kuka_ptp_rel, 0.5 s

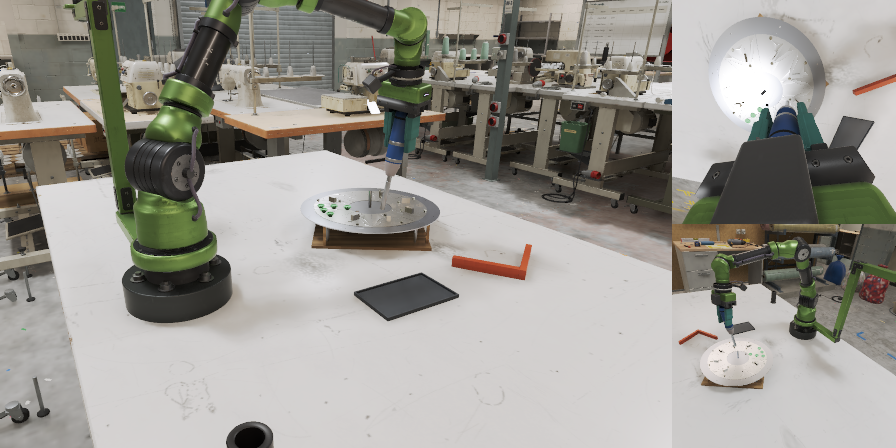R joints -26 28 -39 84 2 86 -59, 473 21 206, 8 14 -99, 29 -95 -11, 37. Camera -172 -743 401, 51 79 -35, 84 -54 1

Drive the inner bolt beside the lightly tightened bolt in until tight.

PTP_REL {A1 7.78, A2 8.82, A3 2.92, A4 -12.01, A5 -2.14, A6 13.33, A7 -6.17}
GRIP(0.5)
